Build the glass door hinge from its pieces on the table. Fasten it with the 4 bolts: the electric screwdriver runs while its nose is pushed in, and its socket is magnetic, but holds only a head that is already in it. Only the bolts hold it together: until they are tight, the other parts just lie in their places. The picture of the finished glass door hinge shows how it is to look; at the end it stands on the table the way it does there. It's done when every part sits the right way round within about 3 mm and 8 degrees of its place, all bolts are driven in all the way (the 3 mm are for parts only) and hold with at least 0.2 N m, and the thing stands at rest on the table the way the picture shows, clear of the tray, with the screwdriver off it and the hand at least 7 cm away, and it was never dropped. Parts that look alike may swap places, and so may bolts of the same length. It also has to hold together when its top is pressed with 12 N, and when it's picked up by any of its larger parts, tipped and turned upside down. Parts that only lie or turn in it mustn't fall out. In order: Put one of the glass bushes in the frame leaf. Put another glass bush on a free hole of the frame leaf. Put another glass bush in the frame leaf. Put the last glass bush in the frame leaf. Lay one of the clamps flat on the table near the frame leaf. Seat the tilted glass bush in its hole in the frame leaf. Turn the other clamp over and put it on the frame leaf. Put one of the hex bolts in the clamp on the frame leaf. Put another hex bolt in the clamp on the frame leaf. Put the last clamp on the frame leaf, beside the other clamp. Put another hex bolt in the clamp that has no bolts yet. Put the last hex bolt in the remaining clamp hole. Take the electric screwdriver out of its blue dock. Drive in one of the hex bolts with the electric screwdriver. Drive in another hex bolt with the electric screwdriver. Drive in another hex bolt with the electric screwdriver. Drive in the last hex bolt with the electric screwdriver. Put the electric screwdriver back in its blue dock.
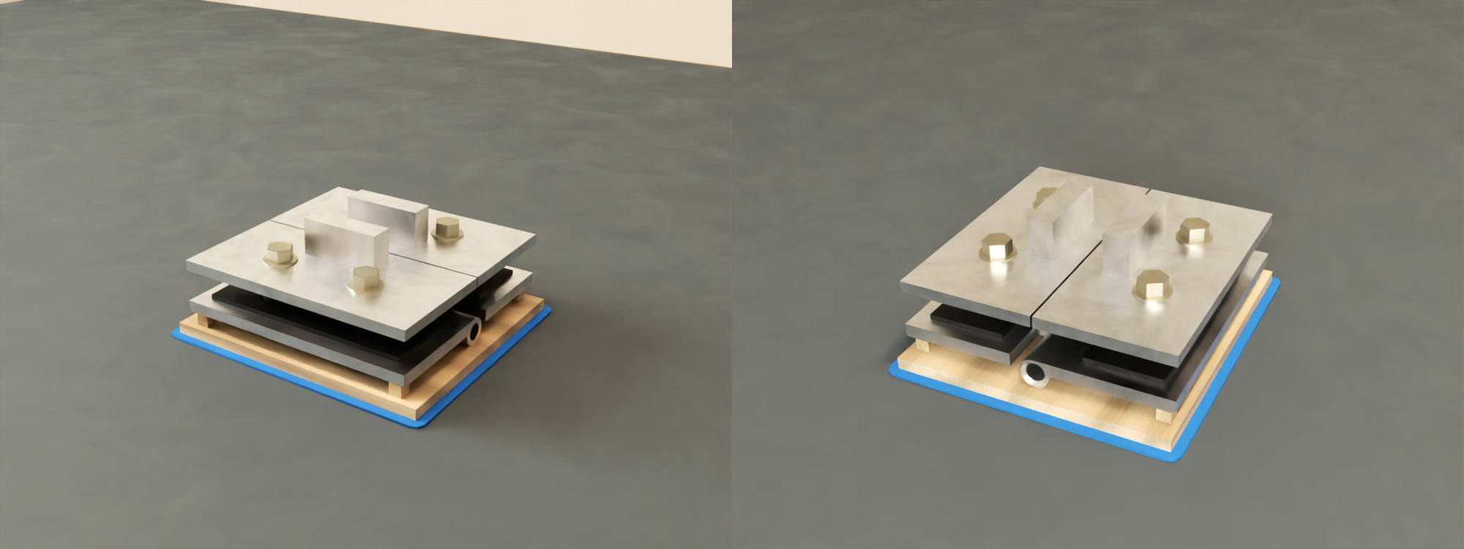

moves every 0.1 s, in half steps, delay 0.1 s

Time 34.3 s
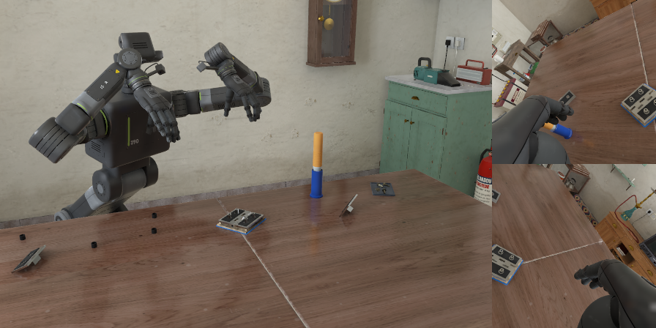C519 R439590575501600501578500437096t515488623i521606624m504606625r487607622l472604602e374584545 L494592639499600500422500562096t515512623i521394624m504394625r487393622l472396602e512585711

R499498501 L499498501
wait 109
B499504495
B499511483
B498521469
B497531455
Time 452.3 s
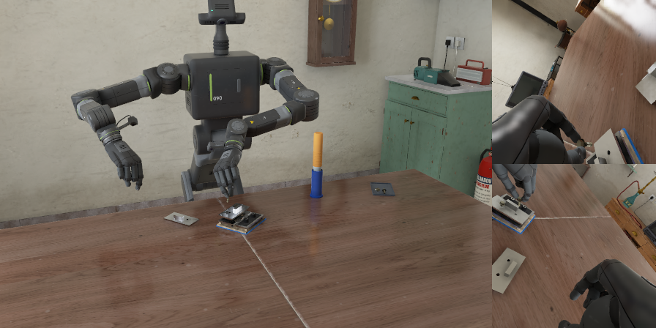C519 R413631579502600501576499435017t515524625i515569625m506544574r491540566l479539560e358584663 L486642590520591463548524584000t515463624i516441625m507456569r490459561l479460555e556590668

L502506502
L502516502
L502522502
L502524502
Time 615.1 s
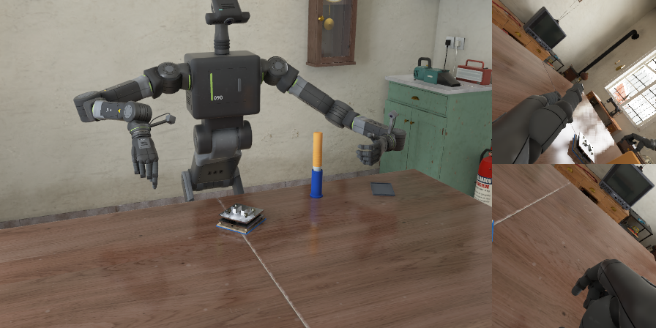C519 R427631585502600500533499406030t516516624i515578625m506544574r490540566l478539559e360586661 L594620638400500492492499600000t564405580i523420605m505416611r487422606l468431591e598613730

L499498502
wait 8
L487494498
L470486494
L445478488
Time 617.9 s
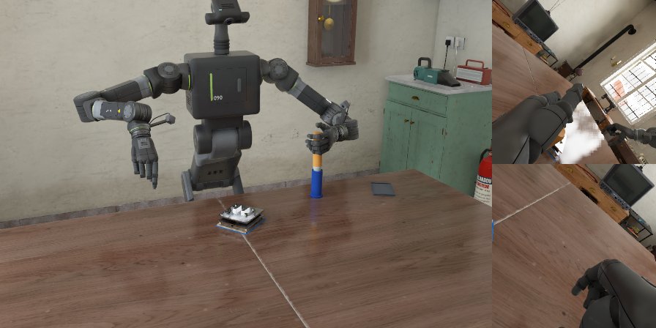C519 R427631585502600500533499406030t516516624i515578625m506544574r490540566l478539559e360586661 L551611642400500492492499600000t564405580i523420605m505416611r487422606l468431591e596619748

L502498514
L500498509499500502500
hold
Ll500502500
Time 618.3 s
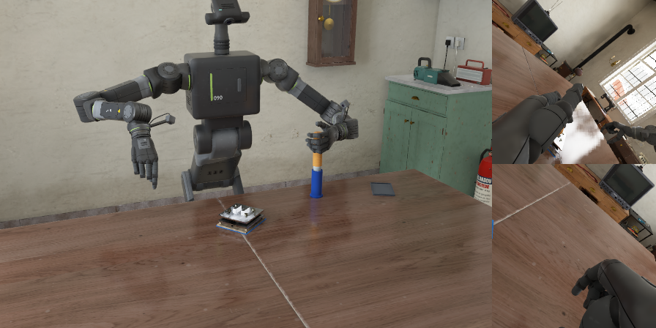C519 R427631585502600500533499406030t516516624i515578625m506544574r490540566l478539559e360586661 L551611645400499492492500600000t564405580i523420605m505416611r487422606l468430591e596618751

Li500503499m500504498r500504499
Li499513493m500514492r500514492l500501500
Lm500514492
Li500512492m500513491r501512491
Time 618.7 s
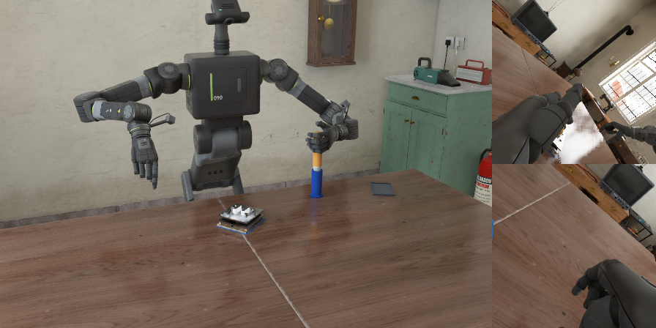C519 R427631585502600500533499406030t516516624i515578625m506544574r490540566l478539559e360586661 L551611645400499493493500600000t564405580i523424603m505421608r487427603l468431591e596619750

Li500510491m500511490r501510490
Li500509490m500510490r501509490
L499498502i500507490m500509489r500508489
L497498501i500499501m500507489r500500501
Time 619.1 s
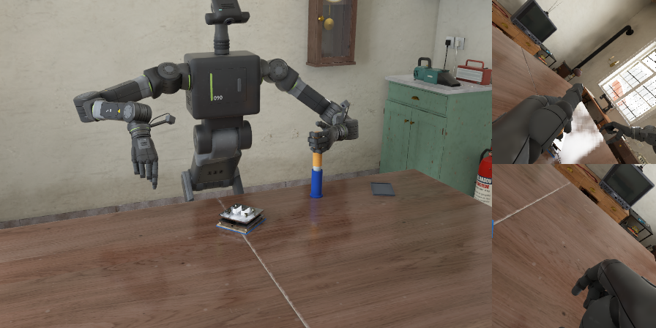C519 R427631585502600500533499406030t516516624i515578625m506544574r490540566l478539559e360586661 L551611645400499493493500600000t564405580i522440590m505439594r488443589l468430591e596619750

L496498498m500507488
L495500497i500501499m500501499r500501499l501505496
L493500496t499499500i500501498m500501499r500501498
L493498496t497498499i500502498m500501498r500502498l501505497
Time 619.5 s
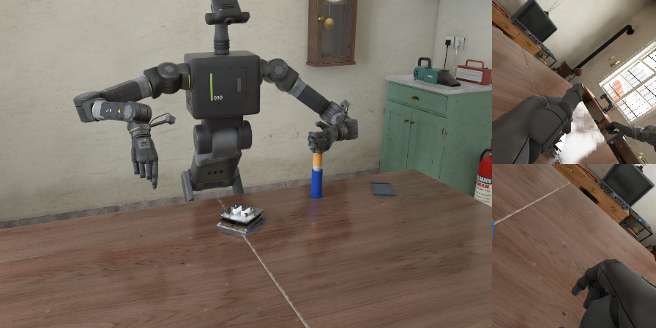C519 R427631585502600500533499406030t516516624i515578625m506544574r490540566l478539559e360586661 L551611644400500492492500600000t564405580i523440591m505446586r488443590l468431590e596619750

L494498495t496498499i500502497m500501498r500502498l500504498
L494498495t496498499m500501497r500502497l500504498
Lt495498499i500502497m500501497r500502497l500504498
L494496499t495498499i500502497m500501497r500502497l501503498
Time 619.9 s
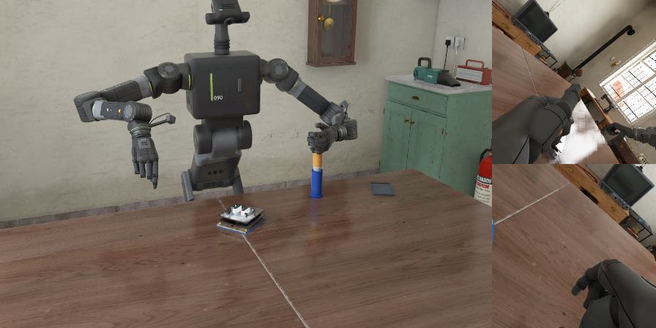C519 R427631585502600500533499406030t516516624i515578625m506544574r490540566l478539559e360586661 L550611643400500492492500600000t560402579i523443587m505447585r488446586l469437586e596619748

Lm500501497
Lt497499499m500501497
Li499501498m500501497r500501498
Li499501498m500501497
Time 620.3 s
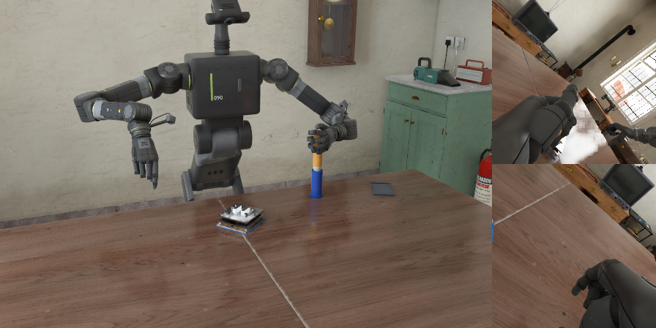C519 R427631585502600500533499406030t516516624i515578625m506544574r490540566l478539559e360586661 L550611643400500492492500600000t556401578i523445585m505449584r488448585l469439585e596619748

Lm500501497r500501498
Li500501498m500501497r500501498
Li500501498m500501497r500501498
Lm500501497r500501498
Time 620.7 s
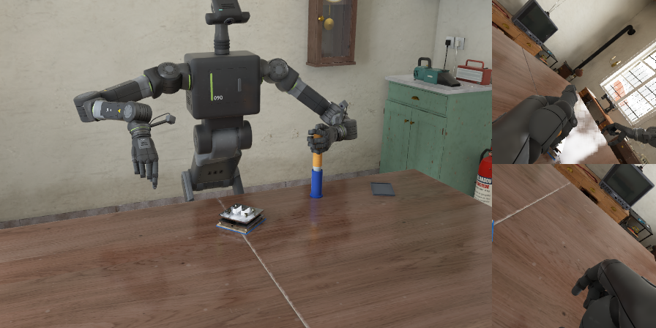C519 R427631585502600500533499406030t516516624i515578625m506544574r490540566l478539559e360586661 L550611643400500492492500600000t554400578i522446584m505451582r488449584l470439585e596619748

Li500501497m500501497r500501498
Lm500501497r500501498
Li500501497r500501498
Li500501497m500501497r500501498
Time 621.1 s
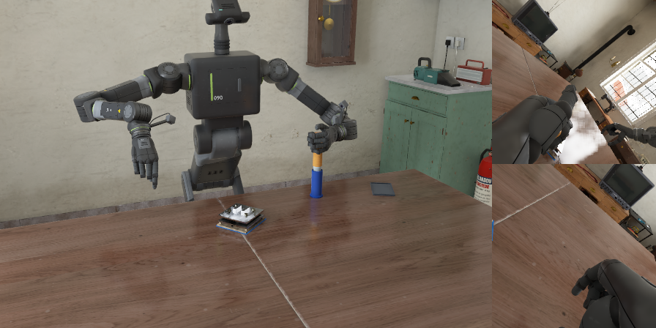C519 R427631585502600500533499406030t516516624i515578625m506544574r490540566l478539559e360586661 L550611643400500492492500600000t554400578i522447583m505453581r488451583l470439585e595619748

Lr500501498
Li500501497m500501497r500501498
Lm500501497r500501498l500501499
Li500501497
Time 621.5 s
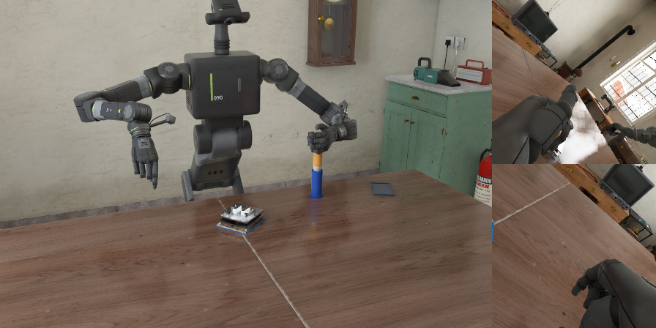C519 R427631585502600500533499406030t516516624i515578625m506544574r490540566l478539559e360586661 L550611643400500492492500600000t554400578i522449582m505455580r488452582l470439585e595619748

Li500501497m500501497r500501498
Lm500501497l500501499
Li500501497m500501496r500501498
Li500501497r500501498
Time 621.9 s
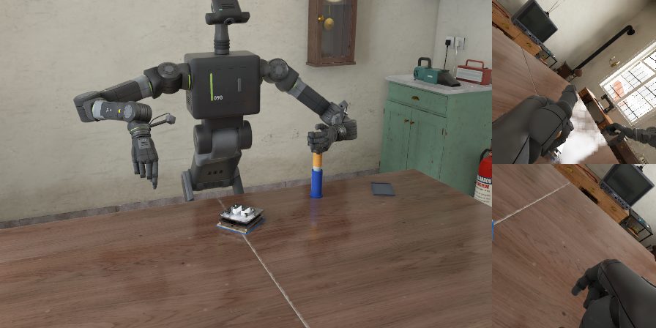C519 R427631585502600500533499406030t516516624i515578625m506544574r490540566l478539559e360586661 L550611643400500492492500600000t554400578i522450581m505456579r488453581l470439584e595619748

Ll500501499
Li500501497r500501498
Lm500500496
Li500501497r500501498
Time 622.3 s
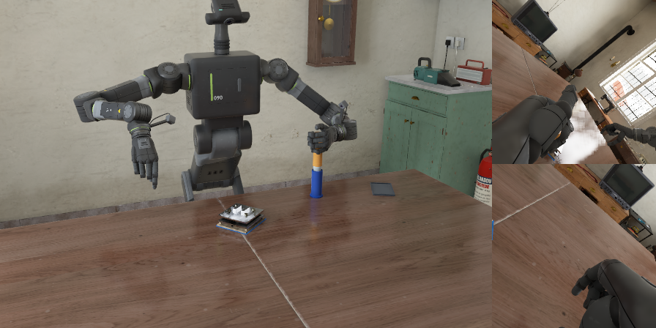C519 R427631585502600500533499406030t516516624i515578625m506544574r490540566l478539559e360586661 L549611643400500492492500600000t554400578i522451581m505457578r488454580l469439583e595619748

Lm500500496l500501499
Li500501497m500500496r500501498
hold
Li500501497m500500496r500501498
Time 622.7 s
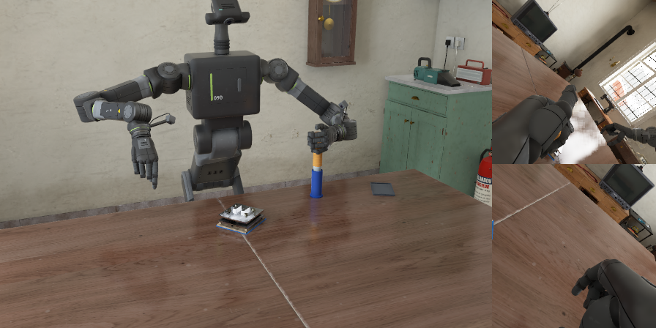C519 R427631585502600500533499406030t516516624i515578625m506544574r490540566l478539559e360586661 L549611642400500492492500600000t554400578i522453580m505458577r488455580l469440582e595619748

Lm500500496l500501499
Li500501497r500501497
Li500501496m500500496
hold
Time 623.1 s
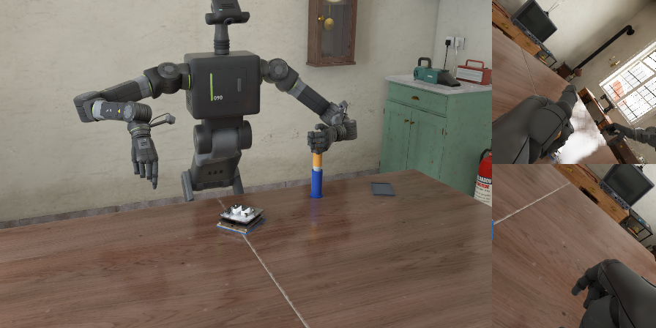C519 R427631585502600500533499406030t516516624i515578625m506544574r490540566l478539559e360586661 L549611642400500492492500600000t554400578i522453580m505458577r488456579l469440582e595619748

Lm500500496l500501499
hold
Lm500500496
hold
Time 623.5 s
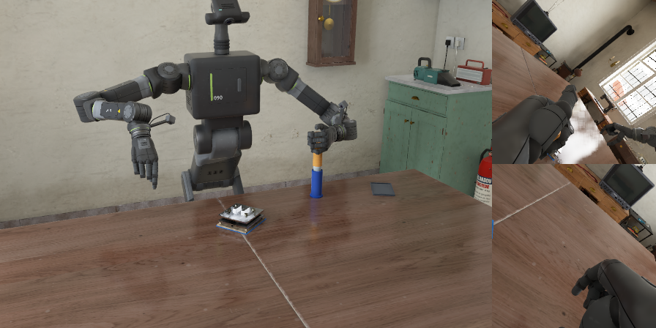C519 R427631585502600500533499406030t516516624i515578625m506544574r490540566l478539559e360586661 L549611642400500492492500600000t554400578i522454579m505459576r488456579l469441582e595619748

Lr500501498
hold
Lm500500496
Lr500501497
hold
Li500501496
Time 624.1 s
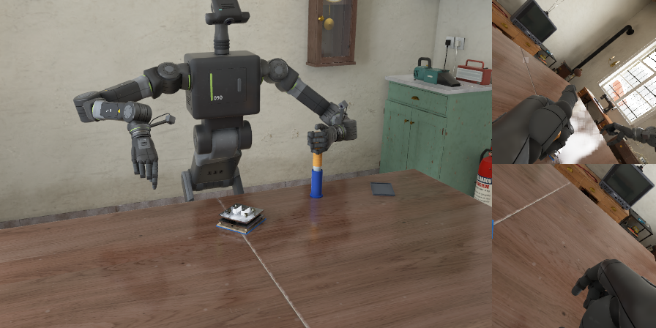C519 R427631585502600500533499406030t516516624i515578625m506544574r490540566l478539559e360586661 L549611642400500492492500600000t554400578i522454579m505459576r488457578l469441582e595619748

hold
hold
Lm500500496
hold
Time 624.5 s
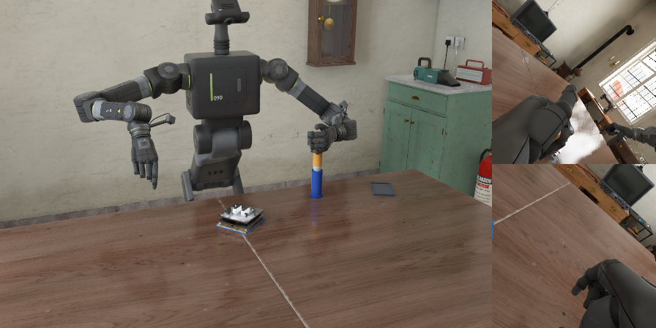C519 R427631585502600500533499406030t516516624i515578625m506544574r490540566l478539559e360586661 L549611642400500492492500600000t554400578i522455579m505460576r488457578l469441582e595619748

hold
Lm500500496
Ll500501499
hold
hold
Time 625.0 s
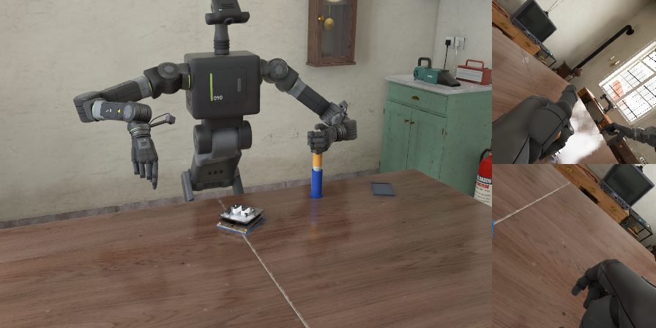C519 R427631585502600500533499406030t516516624i515578625m506544574r490540566l478539559e360586661 L549611642400500492492500600000t554400578i522455579m505460575r488458578l469441581e595619748

Lm500500496
hold
hold
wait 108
L500492504e509488505
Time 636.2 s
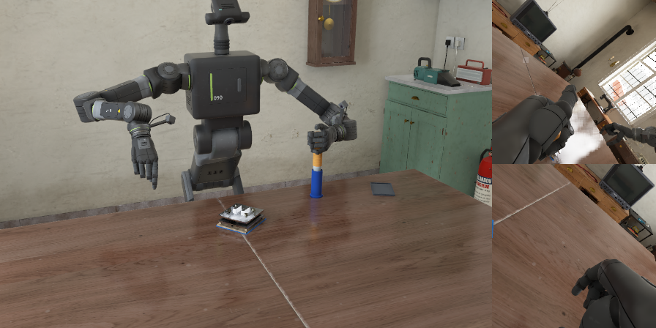C519 R427631585502600500533499406030t516516624i515578625m506544574r490540566l478539559e360586661 L549611642400500492492500600000t554400578i522455579m505461575r488458578l469441581e595620748

L498486504
L498474504m500500496
L498460504i500500496r500501497
L498440504m500500496
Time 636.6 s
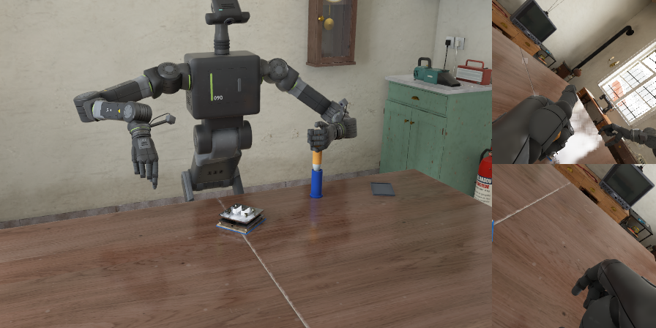C519 R427631585502600500533499406030t516516624i515578625m506544574r490540566l478539559e360586661 L549608643400499492492499600000t554400578i522456578m505461575r488458577l469442581e596618748

L501428503m500499495
L500416500i500500496m500499495
L498410499r500500497
L494412495
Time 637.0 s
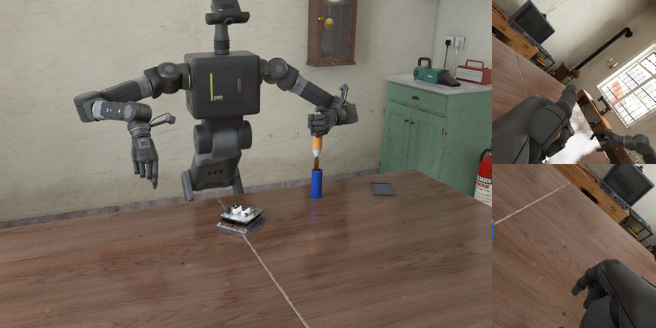C519 R427631585502600500533499406030t516516624i515578625m506544574r490540566l478539559e360586661 L549590643400499492492499600000t554400578i521457578m505462574r488459577l469442581e602610746

L487422487i501500496m500499495e521460472
L472442472501500498500r500500497l500501499
L456460458
L440480445i500500496m500499495r500500497
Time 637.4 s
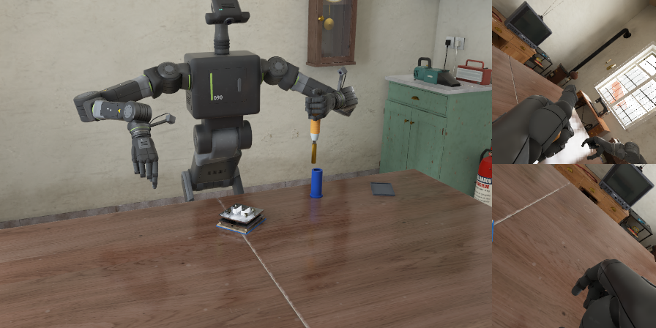C519 R427631585502600500533499406030t516516624i515578625m506544574r490540566l478539559e360586661 L543578637400499492492499600000t554400578i522457577m505462573r489460576l469442581e604604738

L431490438501498498500
L424494433r500500497
L422492429i500500496m500499495l501501499
L423494427r500500497e473490408
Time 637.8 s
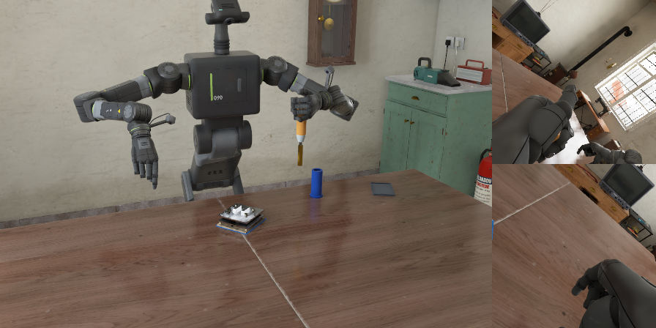C519 R427631585502600500533499406030t516516624i515578625m506544574r490540566l478539559e360586661 L530577625400499492492498600000t554400578i522458577m505463573r489460576l469442580e602605725

L421498426
L420502428502498496500i500500496r500500497l500501499
L419502430m500499495
L426502433r500500497e455484421
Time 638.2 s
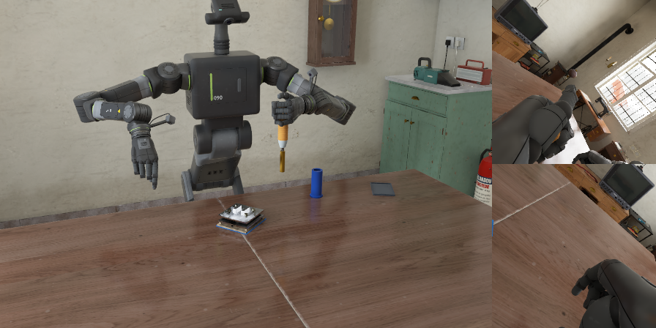C519 R427631585502600500533499406030t516516624i515578625m506544574r490540566l478539559e360586661 L512577608400500492492498600000t554400578i522459576m505463572r489461575l470443580e592603702

L432508439i500500496l500501499
L441516448r500500497
L449524454
L457532460i500500495r500500497l500501499
